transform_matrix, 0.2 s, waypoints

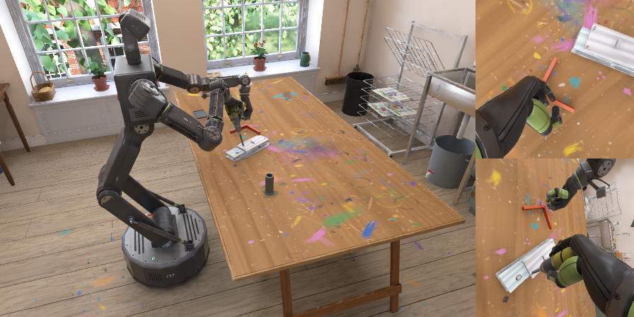R 468 -30 191, 15 -32 -93, 65 74 -15, 26, tips 17 28 123, 24 68 125, 6 69 125, -10 43 56, -22 42 51. L 548 198 83, -67 -14 -73, -74 23 63, 3, tips 18 -34 106, 18 -60 108, 7 -44 74, -10 -40 66, -21 -39 60. Base. Camera 92 -1551 980, 20 81 -55, 96 -26 -3
right matrix: -0.741 0.653 0.154 0.468 0.587 0.743 -0.323 -0.030 -0.326 -0.149 -0.934 0.191; gripper: 0.026; thumb: 0.017 0.028 0.123; index: 0.024 0.068 0.125; middle: 0.006 0.069 0.125; ring: -0.010 0.043 0.056; little: -0.022 0.042 0.051
left matrix: -0.079 -0.737 -0.671 0.548 -0.962 0.234 -0.143 0.198 0.263 0.634 -0.727 0.083; gripper: 0.003; thumb: 0.018 -0.034 0.106; index: 0.018 -0.060 0.108; middle: 0.007 -0.044 0.074; ring: -0.010 -0.040 0.066; little: -0.021 -0.039 0.060
base: 0.000 0.000 0.000

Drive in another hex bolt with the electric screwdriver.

right matrix: -0.754 0.648 0.109 0.470 0.616 0.755 -0.225 -0.032 -0.228 -0.102 -0.968 0.205; gripper: 0.011; thumb: 0.018 0.053 0.114; index: 0.022 0.055 0.121; middle: 0.006 0.056 0.120; little: -0.021 0.042 0.051
left matrix: -0.079 -0.737 -0.671 0.548 -0.962 0.233 -0.142 0.198 0.261 0.634 -0.728 0.083; middle: 0.006 -0.044 0.073
